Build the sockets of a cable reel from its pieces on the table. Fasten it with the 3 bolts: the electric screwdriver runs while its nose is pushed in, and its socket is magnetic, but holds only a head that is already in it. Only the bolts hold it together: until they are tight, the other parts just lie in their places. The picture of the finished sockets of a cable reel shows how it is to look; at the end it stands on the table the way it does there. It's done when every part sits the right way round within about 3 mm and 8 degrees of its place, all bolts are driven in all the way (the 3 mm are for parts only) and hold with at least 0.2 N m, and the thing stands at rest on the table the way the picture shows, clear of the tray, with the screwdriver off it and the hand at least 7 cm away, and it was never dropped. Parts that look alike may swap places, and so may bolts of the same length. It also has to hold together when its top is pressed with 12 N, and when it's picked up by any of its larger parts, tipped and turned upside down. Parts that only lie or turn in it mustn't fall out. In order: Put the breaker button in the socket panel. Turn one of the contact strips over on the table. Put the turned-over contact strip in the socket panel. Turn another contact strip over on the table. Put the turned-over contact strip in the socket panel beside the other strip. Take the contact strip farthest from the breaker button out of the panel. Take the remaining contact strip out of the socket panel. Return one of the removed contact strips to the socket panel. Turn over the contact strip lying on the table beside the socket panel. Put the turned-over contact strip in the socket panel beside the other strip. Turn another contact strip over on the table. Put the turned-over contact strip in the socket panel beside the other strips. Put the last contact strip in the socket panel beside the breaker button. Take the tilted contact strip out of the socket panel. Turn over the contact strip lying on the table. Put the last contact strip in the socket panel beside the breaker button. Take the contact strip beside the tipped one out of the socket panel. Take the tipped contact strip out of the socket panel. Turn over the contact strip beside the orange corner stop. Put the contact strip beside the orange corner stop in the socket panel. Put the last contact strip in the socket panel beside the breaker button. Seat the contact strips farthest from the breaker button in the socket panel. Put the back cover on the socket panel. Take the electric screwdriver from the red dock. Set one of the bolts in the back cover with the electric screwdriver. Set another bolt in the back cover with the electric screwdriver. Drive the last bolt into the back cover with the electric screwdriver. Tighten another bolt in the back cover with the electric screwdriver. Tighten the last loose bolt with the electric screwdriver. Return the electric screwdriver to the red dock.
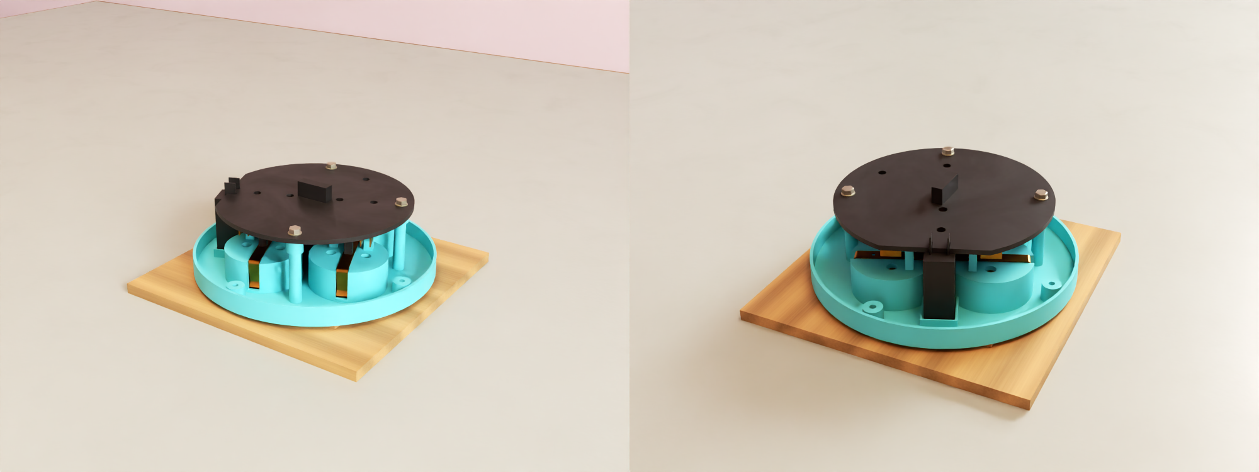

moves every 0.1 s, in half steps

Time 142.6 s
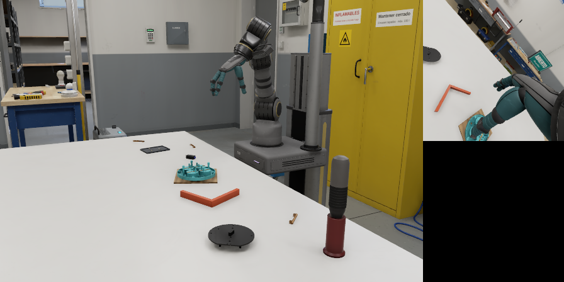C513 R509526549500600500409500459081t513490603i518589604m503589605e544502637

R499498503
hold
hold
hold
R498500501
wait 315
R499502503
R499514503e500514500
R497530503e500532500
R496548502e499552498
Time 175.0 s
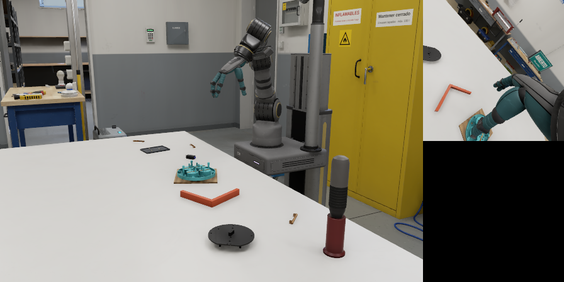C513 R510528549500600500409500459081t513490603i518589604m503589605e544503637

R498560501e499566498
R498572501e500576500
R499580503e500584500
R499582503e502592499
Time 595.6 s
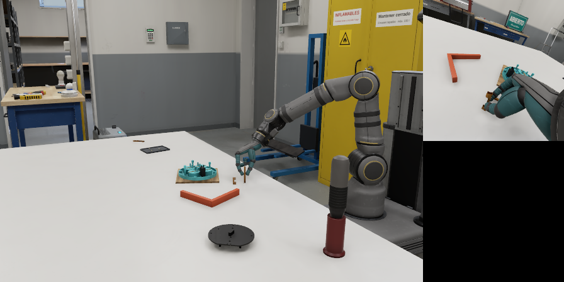C513 R523596563498590456400501508000t512531603i514549604m506537555e616522554

Rt500497501i499502501m500499503
Rt500497501i499503501m500498504
Rt500497501m500499503
Rm500499503
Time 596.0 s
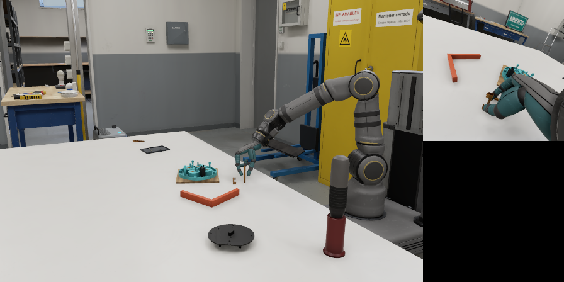C513 R523596563498590456400501508004t512528604i513552605m506536559e616522554

Ri500501500
Rm499500502
Rt501499500
hold
Rt500499500m500501501
hold
Rm500501501
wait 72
R497500499
R498500496
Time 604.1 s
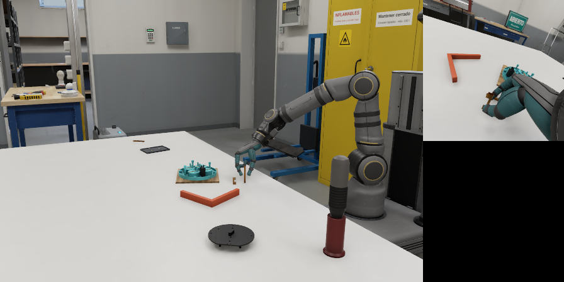C513 R523596563498590456400501508006t513526604i513553605m505536562e616522554

hold
hold
hold
Rt500504500i500496500
Rt500505500i500495500
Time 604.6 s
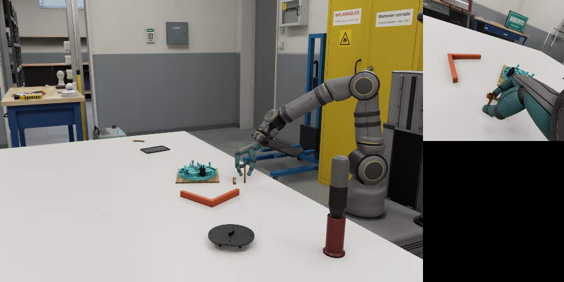C513 R523596562498590456400501508005t513527604i513552606m505536562e616522554

Ri501494500
Rt500504500i501494500
Rt500504500i501494500
Rt500501500i500497499
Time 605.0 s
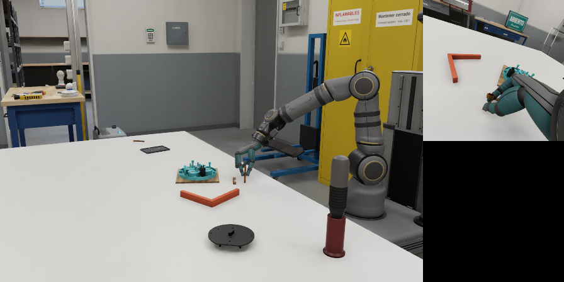C513 R523596562498590456400501508000t513531605i514547606m505536562e616522554

Rt501504498i501494497m500500499
Rt501508497i501494497m500500497
Ri501496498
Rt501508497m500500497
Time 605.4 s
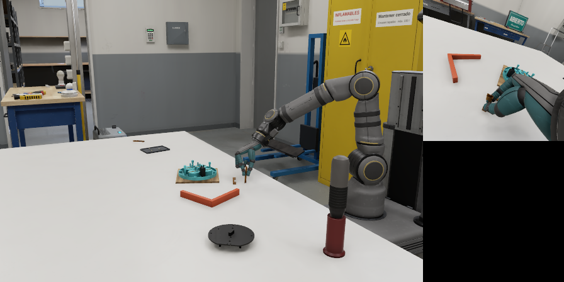C513 R523596562498590456400501508000t513529605i514543605m505537560e616522554

Rm500500497
hold
Rm500500497
hold
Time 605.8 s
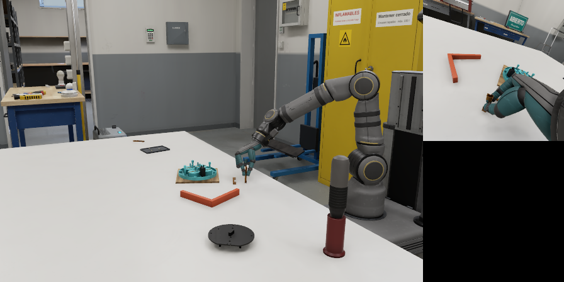C513 R523596562498590456400501508000t513529604i514543605m505537556e616522554

hold
Ri500497498m500501499
hold
hold
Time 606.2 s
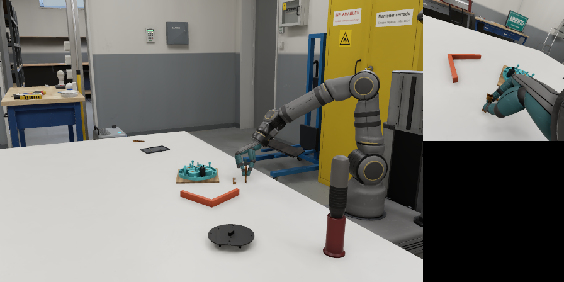C513 R523596562498590456400501508000t513529604i514543605m505538555e616522554

hold
hold
Ri501497499
hold
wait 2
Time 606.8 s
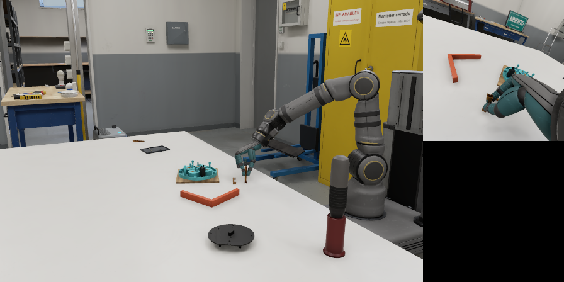C513 R523596562498590456400501508000t513529604i515543605m505538555e616522554

hold
Rt502509498
hold
hold
hold
